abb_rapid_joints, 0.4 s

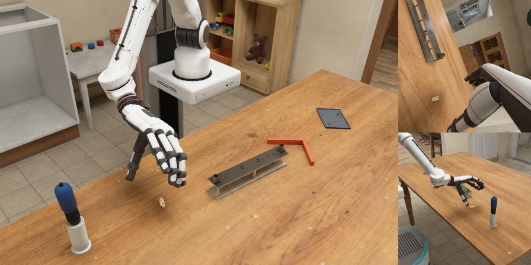R joints 65 33 102 -73 -55 31, 517 -543 110, 42 -43 -80, 90 33 29, 136, tips 22 -16 175, 30 147 177, 6 149 178, -18 150 173, -40 147 146. Torso joints 448. Base. Camera 1113 -949 717, -61 58 -55, 68 73 1
MoveAbsJ [64.7,33.0,101.8,-73.3,-54.7,30.9], vmax, fine, tool0;
g_MoveTo 136.3;
Set_thumb [21.5,-15.6,175.0];
Set_index [29.7,147.1,177.4];
Set_middle [6.0,149.2,177.8];
Set_ring [-17.6,149.9,172.5];
Set_little [-39.8,146.5,146.1];
Set_torso [448.0];
Set_base [0.0,0.0,0.0];

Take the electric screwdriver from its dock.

MoveAbsJ [66.6,33.8,104.6,-59.2,-54.4,5.9], vmax, fine, tool0;
Set_thumb [21.4,-15.5,174.8];
Set_index [30.0,148.6,177.1];
Set_ring [-17.5,150.1,172.2];
Set_little [-39.5,146.8,145.6];
Set_base [-0.1,0.1,0.0];
